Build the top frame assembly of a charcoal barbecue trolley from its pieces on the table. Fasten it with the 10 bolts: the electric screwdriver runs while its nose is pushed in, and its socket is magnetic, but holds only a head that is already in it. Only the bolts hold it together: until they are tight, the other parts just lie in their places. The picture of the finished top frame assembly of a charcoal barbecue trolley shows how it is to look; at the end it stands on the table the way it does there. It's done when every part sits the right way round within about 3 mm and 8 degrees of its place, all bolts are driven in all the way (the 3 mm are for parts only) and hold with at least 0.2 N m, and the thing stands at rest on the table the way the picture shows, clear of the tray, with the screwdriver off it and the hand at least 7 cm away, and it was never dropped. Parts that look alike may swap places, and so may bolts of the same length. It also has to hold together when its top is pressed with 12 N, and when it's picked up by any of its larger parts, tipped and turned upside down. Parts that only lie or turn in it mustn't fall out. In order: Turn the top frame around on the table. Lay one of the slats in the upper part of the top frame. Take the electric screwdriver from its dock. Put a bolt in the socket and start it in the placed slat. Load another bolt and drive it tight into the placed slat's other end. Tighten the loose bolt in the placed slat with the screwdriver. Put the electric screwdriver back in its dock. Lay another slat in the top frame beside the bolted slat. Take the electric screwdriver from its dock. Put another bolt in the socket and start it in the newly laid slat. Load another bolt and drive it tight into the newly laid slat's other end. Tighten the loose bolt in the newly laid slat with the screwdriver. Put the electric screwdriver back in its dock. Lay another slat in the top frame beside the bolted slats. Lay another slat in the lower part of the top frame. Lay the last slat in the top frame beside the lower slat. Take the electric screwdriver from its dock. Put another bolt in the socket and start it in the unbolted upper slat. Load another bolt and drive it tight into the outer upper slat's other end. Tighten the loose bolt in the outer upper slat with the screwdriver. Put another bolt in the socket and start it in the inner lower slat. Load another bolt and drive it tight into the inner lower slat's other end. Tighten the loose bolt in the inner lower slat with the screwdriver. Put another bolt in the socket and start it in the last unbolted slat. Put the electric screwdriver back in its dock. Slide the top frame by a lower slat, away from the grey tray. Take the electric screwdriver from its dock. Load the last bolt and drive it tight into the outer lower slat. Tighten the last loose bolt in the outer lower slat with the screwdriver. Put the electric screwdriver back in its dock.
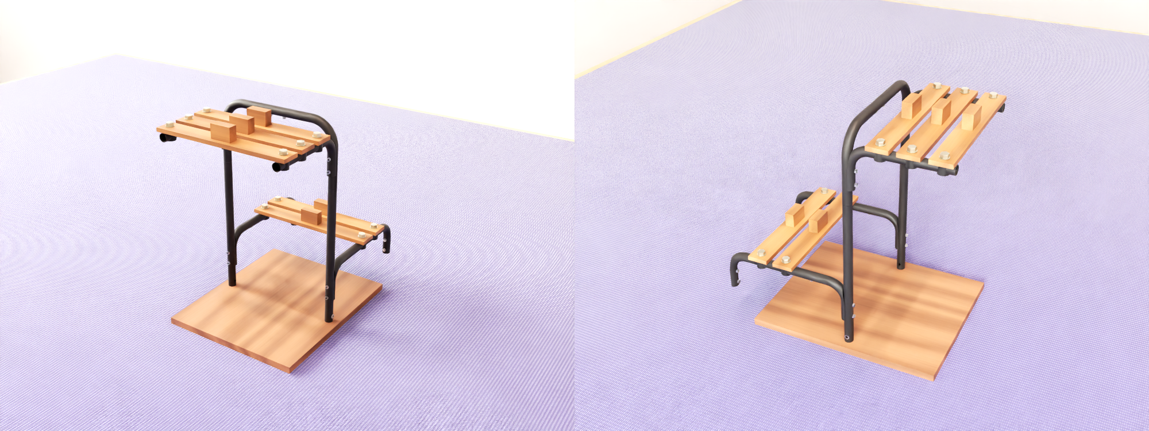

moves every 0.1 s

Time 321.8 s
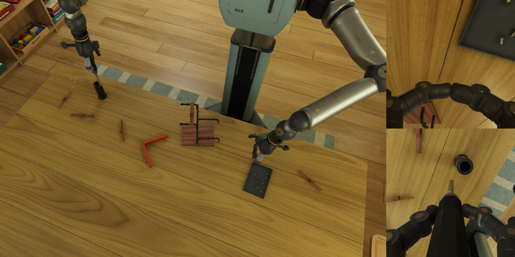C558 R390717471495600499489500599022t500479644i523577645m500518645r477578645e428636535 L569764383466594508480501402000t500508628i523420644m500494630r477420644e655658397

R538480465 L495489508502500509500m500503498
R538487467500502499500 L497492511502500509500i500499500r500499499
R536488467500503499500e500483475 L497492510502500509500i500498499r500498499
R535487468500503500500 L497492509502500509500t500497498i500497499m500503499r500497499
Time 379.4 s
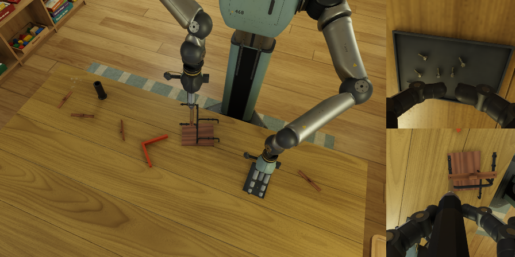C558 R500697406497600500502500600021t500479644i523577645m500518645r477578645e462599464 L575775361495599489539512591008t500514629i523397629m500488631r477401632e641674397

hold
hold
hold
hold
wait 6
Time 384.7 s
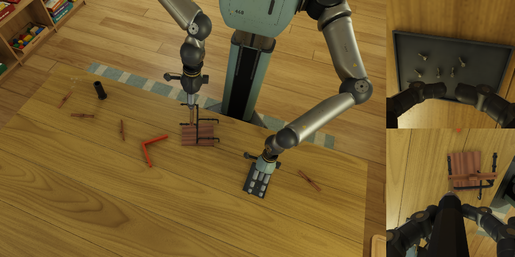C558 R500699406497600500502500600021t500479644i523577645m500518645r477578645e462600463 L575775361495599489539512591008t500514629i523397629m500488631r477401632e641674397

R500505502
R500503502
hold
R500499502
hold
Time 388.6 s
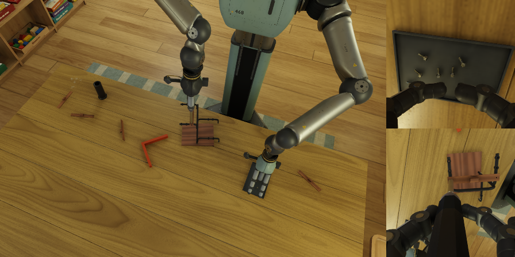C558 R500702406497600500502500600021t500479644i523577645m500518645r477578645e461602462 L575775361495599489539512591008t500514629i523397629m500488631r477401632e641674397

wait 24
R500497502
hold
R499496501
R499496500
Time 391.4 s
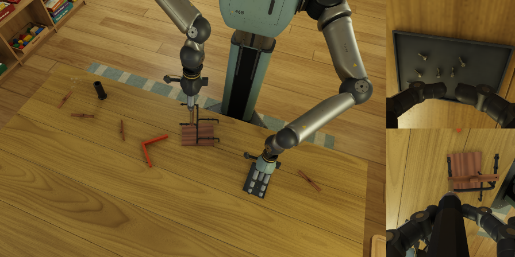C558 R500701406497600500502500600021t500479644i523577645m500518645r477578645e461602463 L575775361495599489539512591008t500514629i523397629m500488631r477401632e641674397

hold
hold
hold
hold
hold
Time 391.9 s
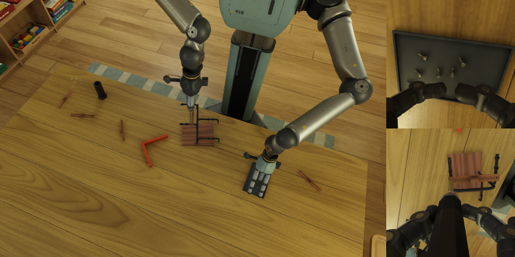C558 R500701406497600500502500600021t500479644i523577645m500518645r477578645e461601463 L575775361495599489539512591008t500514629i523397629m500488631r477401632e641674397

hold
hold
hold
hold
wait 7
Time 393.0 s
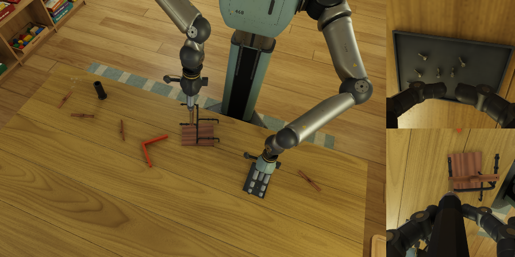C558 R500701406497600500502500600021t500479644i523577645m500518645r477578645e461602463 L575775361495599489539512591008t500514629i523397629m500488631r477401632e641674397

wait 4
R500499501
R500500501
R500500502
R500500502
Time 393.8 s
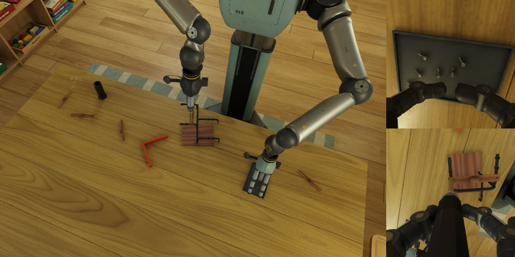C558 R500701406497600500502500600021t500479644i523577645m500518645r477578645e461602463 L575775361495599489539512591008t500514629i523397629m500488631r477401632e641674397

hold
R500499501
R500499501
R500500501
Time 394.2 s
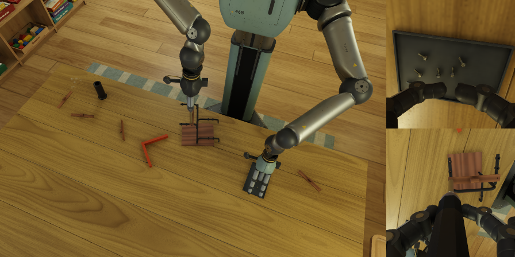C558 R500702406497600500502500600021t500479644i523577645m500518645r477578645e461602462 L575775361495599489539512591008t500514629i523397629m500488631r477401632e641674397

R500501502
R500498502
hold
hold
hold
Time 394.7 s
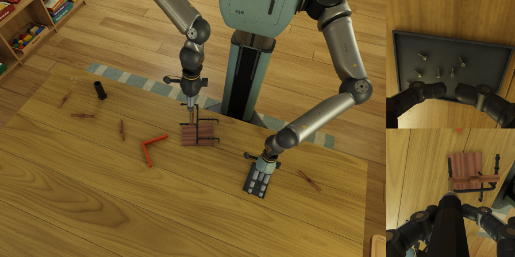C558 R500702406497600500502500600021t500479644i523577645m500518645r477578645e461602462 L575775361495599489539512591008t500514629i523397629m500488631r477401632e641674397

hold
hold
hold
hold
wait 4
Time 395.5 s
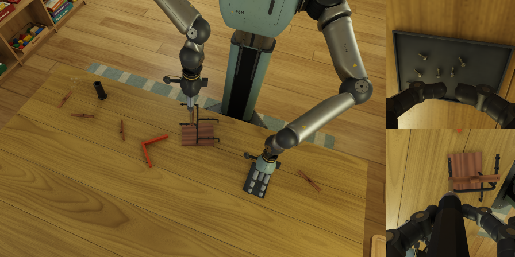C558 R500702406497600500502500600021t500479644i523577645m500518645r477578645e461602463 L575775361495599489539512591008t500514629i523397629m500488631r477401632e641674397

hold
hold
hold
hold
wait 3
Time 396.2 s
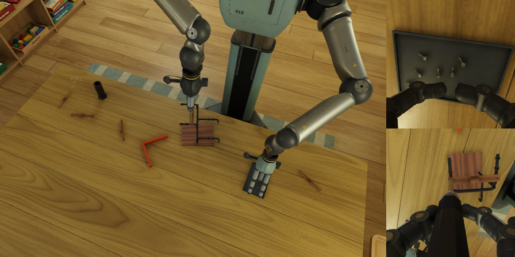C558 R500702406497600500502500600021t500479644i523577645m500518645r477578645e461602463 L575775361495599489539512591008t500514629i523397629m500488631r477401632e641674397

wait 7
R500497501
R501496502
R502496502
R502497502
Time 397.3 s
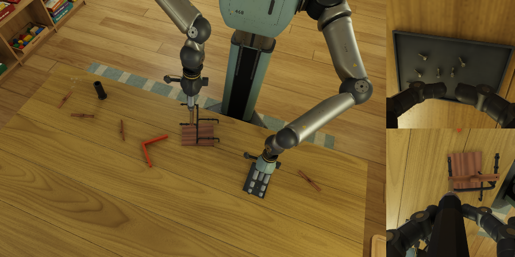C558 R500701406497600500502500600021t500479644i523577645m500518645r477578645e461602463 L575775361495599489539512591008t500514629i523397629m500488631r477401632e641674397

hold
hold
R500498502
hold
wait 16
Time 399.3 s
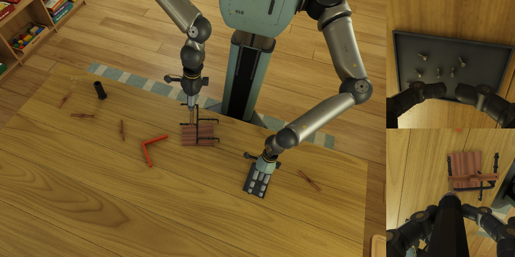C558 R500701406497600500502500600021t500479644i523577645m500518645r477578645e461602463 L575775361495599489539512591008t500514629i523397629m500488631r477401632e641674397

hold
hold
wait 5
R500499501
R501500501
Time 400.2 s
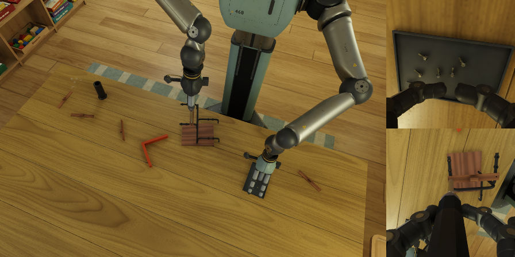C558 R500701406497600500502500600021t500479644i523577645m500518645r477578645e461602463 L575775361495599489539512591008t500514629i523397629m500488631r477401632e641674397

R501501501
hold
R500500501
hold
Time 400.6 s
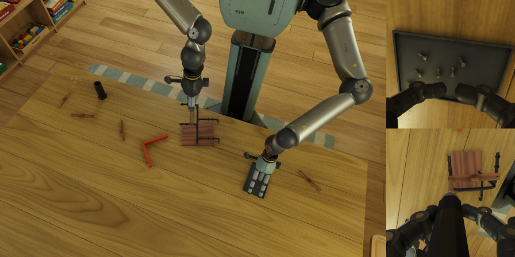C558 R501702406497600500502500600021t500479644i523577645m500518645r477578645e461602462 L575775361495599489539512591008t500514629i523397629m500488631r477401632e641674397

R500500502
R500498502
hold
hold
R500499501
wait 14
R500497501
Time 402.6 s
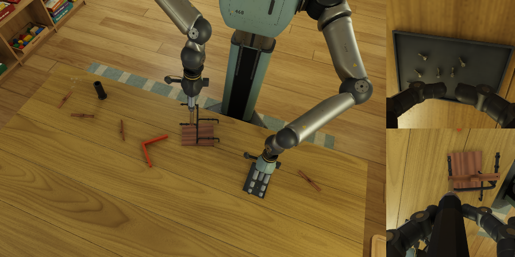C558 R501702406497600500502500600021t500479644i523577645m500518645r477578645e461602462 L575775361495599489539512591008t500514629i523397629m500488631r477401632e641674397

R500495501
R499492501
R499489502
R500487502
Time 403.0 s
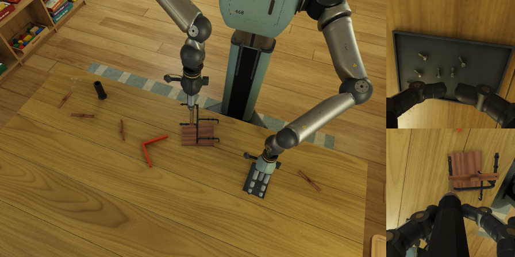C558 R500699406497600500502500600021t500479644i523577645m500518645r477578645e461601463 L575775361495599489539512591008t500514629i523397629m500488631r477401632e641674397

R500488502
R500492501
R500495501
R500498501
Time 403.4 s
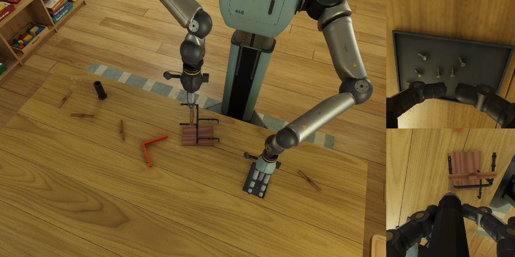C558 R500696406497600500502500600021t500479644i523577645m500518645r477578645e462599464 L575775361495599489539512591008t500514629i523397629m500488631r477401632e641674397

R500500501
R500500502
hold
hold
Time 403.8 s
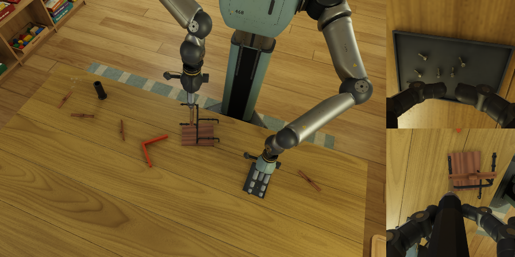C558 R500696406497600500502500600021t500479644i523577645m500518645r477578645e462600464 L575775361495599489539512591008t500514629i523397629m500488631r477401632e641674397

hold
hold
hold
hold
hold
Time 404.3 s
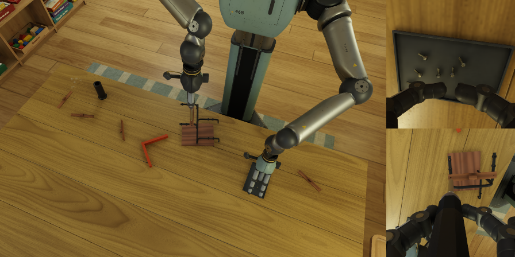C558 R500696406497600500502500600021t500479644i523577645m500518645r477578645e462600464 L575775361495599489539512591008t500514629i523397629m500488631r477401632e641674397

hold
hold
hold
hold
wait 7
